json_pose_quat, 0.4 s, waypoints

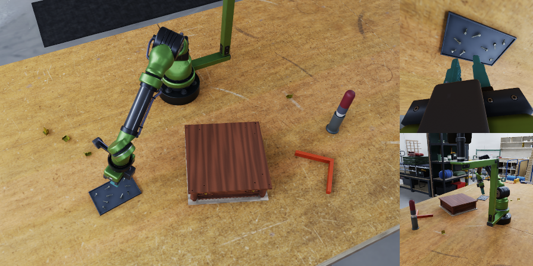R 334 -343 69, -19 -16 -97, 63 -78 0, 25. Camera 943 -341 1097, -53 24 -81, 41 91 1
{"arm": {"position": [0.334, -0.343, 0.069], "rotation": [0.043, 0.935, 0.332, -0.118], "gripper": 0.025}}

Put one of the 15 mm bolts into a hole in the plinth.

{"arm": {"position": [0.334, -0.333, 0.049], "rotation": [0.076, 0.827, 0.545, -0.117]}}
